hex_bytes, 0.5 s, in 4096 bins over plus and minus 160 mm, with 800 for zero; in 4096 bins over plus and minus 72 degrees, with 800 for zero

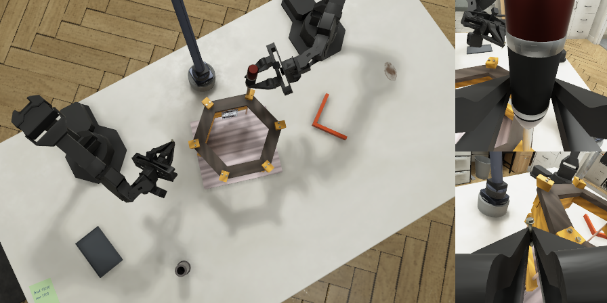R -165 1193 244, 52 35 78, 83 -41 -37, 2. L 71 1094 414, -91 29 -30, -31 0 95, 30. Camera 1414, 0 98 19, 100 0 0

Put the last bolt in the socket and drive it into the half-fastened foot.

B6C7B5A3C81C950A85FFF7F97FE8048008008009DD
